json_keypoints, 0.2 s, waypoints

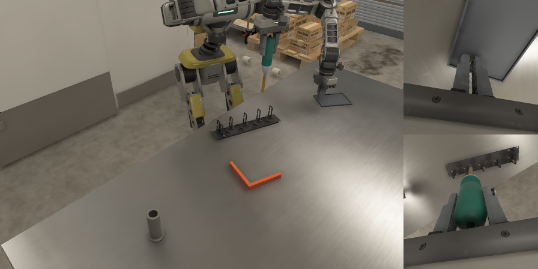R 500 -30 1105, 0 0 -100, 1 -100 0, 36. L 418 354 775, 0 0 -100, 99 -14 0, 6. Base. Camera 1400 -678 1590, -72 32 -62, 40 92 0
{"right": {"points": [499.0, -30.4, 1225.4, 499.4, -2.6, 1105.4, 499.7, -58.4, 1105.4]}, "left": {"points": [417.5, 354.6, 895.3, 430.6, 352.4, 775.4, 404.8, 356.1, 775.3]}, "base": [0.0, 0.0, 0.000]}

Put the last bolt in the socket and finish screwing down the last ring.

{"right": {"points": [497.8, -28.6, 1227.7, 498.3, -6.9, 1107.4, 498.6, -53.0, 1107.9]}, "left": {"points": [418.7, 362.8, 895.3, 429.0, 360.8, 775.4, 409.2, 363.9, 775.3]}, "base": [0.3, 0.0, 0.000]}
